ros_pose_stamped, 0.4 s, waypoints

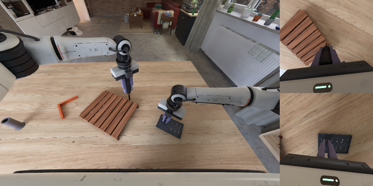R 391 -161 20, -1 0 -100, -55 -83 0, 10. L 525 70 158, -1 0 -100, 57 -82 0, 29. Base. Head 0 50. Camera 147 0 577, 64 0 -77, 0 -100 0
right_pose: {position: {x: 0.3910, y: -0.1605, z: 0.0197}, orientation: {x: 0.957, y: -0.289, z: -0.003, w: 0.000}}
right_gripper: {position: 0.0096}
left_pose: {position: {x: 0.5252, y: 0.0705, z: 0.1582}, orientation: {x: 0.954, y: 0.299, z: -0.003, w: 0.000}}
left_gripper: {position: 0.0292}
base: {forward: 0.0000, left: 0.0000, turn_left: 0.000}
head: {pan: -0.001, tilt: 0.873}

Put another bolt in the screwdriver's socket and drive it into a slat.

right_pose: {position: {x: 0.3908, y: -0.1604, z: 0.0157}, orientation: {x: 0.957, y: -0.289, z: -0.003, w: 0.000}}
right_gripper: {position: 0.0098}
left_pose: {position: {x: 0.5253, y: 0.0700, z: 0.1566}, orientation: {x: 0.954, y: 0.298, z: -0.002, w: -0.001}}
left_gripper: {position: 0.0000}
